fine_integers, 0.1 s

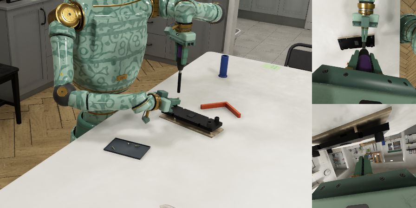R 459 50 94, 0 97 -25, -100 0 1, 3. L 460 56 275, 0 0 -100, -98 17 0, 31. Base. Camera 1615 -1150 851, -66 62 -42, 67 74 5
45856,4992,9437,-13869,13962,10867,283,45967,5598,27472,20187,-24042,-11,3057,0,0,0

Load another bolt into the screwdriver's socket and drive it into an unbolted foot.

45846,4993,9444,-13869,13960,10869,29,45970,5732,26847,20188,-24042,-13,31,-1,1,0
